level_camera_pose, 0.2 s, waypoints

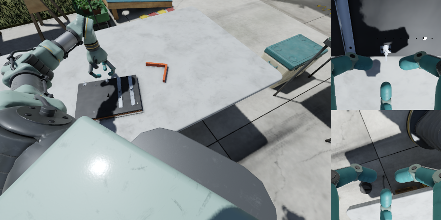R 479 341 71, -1 100 0, -93 -1 36, 30, tips 0 -23 132, 20 12 132, -20 11 133. L -322 560 567, 3 100 -8, -74 -4 -67, 44, tips 0 30 133, 26 -15 133, -26 -15 133. Base. Head 30 59. Camera 1372, 0 85 52, 100 0 0
R620585268499600500407499536030t500500500i500500500m500500500 L420640392503600492426496433044t500500500i500500500m500500500 B500500500 E500500

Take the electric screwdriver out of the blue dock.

Rm500501500 L420637392502600491426496433044t500500501 E499500
